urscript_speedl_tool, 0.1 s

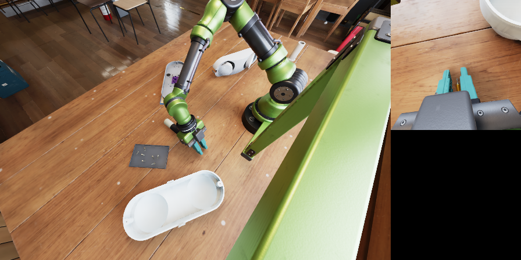R 25 497 182, 39 86 -32, -65 0 -76, 20. Camera 527, 0 88 47, 100 0 0

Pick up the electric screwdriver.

speedl(in_tool([0.003, -0.001, -0.033, 0.00, 0.00, 0.00]), a=5)
rq_move(202)
